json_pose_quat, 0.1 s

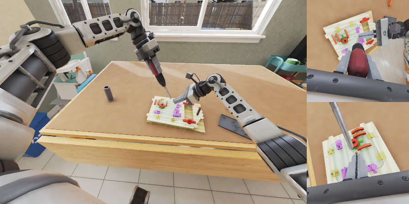R 562 53 81, 0 70 -71, 100 -3 -3, 2. L 556 168 244, 0 -50 -87, -42 -79 45, 34. Base. Head 20 42. Camera 119 28 457, 70 25 -67, 34 -94 0
{"right": {"position": [0.562, 0.053, 0.081], "rotation": [0.274, -0.669, -0.639, -0.264], "gripper": 0.002}, "left": {"position": [0.556, 0.168, 0.244], "rotation": [0.251, 0.943, -0.210, 0.058], "gripper": 0.034}, "base": [0.000, 0.000, 0.000], "head": [0.342, 0.732]}

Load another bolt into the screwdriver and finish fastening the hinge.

{"right": {"position": [0.562, 0.056, 0.079], "rotation": [0.269, -0.653, -0.654, -0.270], "gripper": 0.000}, "left": {"position": [0.555, 0.168, 0.245], "rotation": [0.253, 0.943, -0.210, 0.059], "gripper": 0.000}}
